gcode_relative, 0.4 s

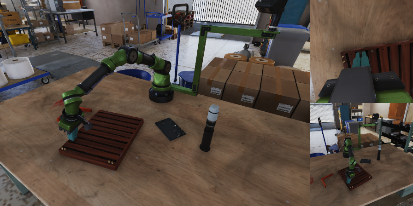R 586 -133 52, 7 -29 -96, -97 -23 0, 6. Camera 871 459 586, -72 -42 -54, -51 86 1

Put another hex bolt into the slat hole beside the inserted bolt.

G91 G1 X-0.7 Y0.4 Z-3.4 A0.0 B0.0 C0.0 S0.0
